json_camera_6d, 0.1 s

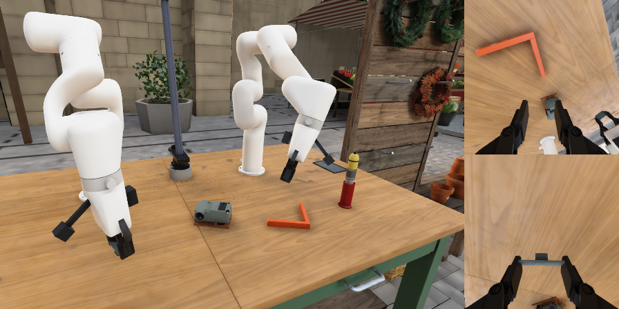R -256 199 584, 7 93 35, -70 -21 68, 58. L 174 57 788, -34 93 17, -32 5 -95, 40. Camera 480, 3 -94 -33
{"right": {"position": [-0.256, 0.199, 0.584], "rotation": [-0.711, 0.293, -0.639, -0.700, -0.211, 0.683], "gripper": 0.058}, "left": {"position": [0.174, 0.057, 0.788], "rotation": [0.885, 0.376, -0.274, -0.316, 0.054, -0.947], "gripper": 0.040}}

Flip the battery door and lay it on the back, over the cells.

{"right": {"position": [-0.231, 0.165, 0.597], "rotation": [-0.398, 0.428, -0.811, -0.902, -0.023, 0.431], "gripper": 0.050}, "left": {"position": [0.137, 0.025, 0.765], "rotation": [0.739, 0.530, -0.416, -0.358, -0.214, -0.909], "gripper": 0.037}}
